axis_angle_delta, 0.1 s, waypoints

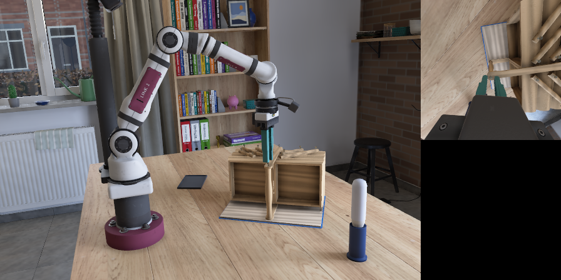R 404 -54 205, 0 0 -100, 75 67 0, 15. Camera -18 -1036 523, 24 94 -23, 96 -26 -6

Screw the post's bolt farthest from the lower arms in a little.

position: 0.1 -0.1 -0.7; rotation: 0.00 0.00 1.00 0.5
